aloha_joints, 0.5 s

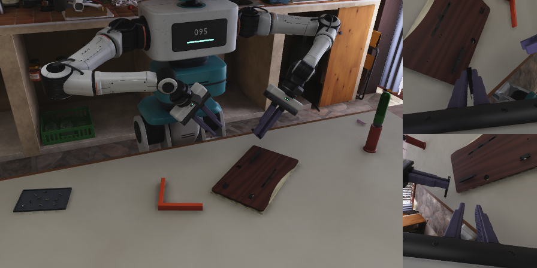R joints 76 54 -88 130 -90 50 65, 329 -25 141, -1 64 -77, 12 -76 -64, 25. L joints 85 70 -104 125 -77 48 25, 346 143 93, -1 -58 -81, -33 -77 55, 11. Torso joints 334. Base. Camera 1288 -530 774, -77 37 -52, 42 91 2
[1.478, 1.216, -1.814, 2.181, -1.341, 0.839, 0.436, 0.09, 1.330, 0.935, -1.534, 2.277, -1.576, 0.867, 1.136, 0.19, 0.334, 0.000, 0.000, 0.000]

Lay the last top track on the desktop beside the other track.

[1.458, 1.038, -1.832, 2.145, -1.311, 0.634, 0.823, 0.07, 1.250, 0.814, -1.554, 2.229, -1.718, 0.762, 1.345, 0.12, 0.334, 0.000, 0.000, 0.000]
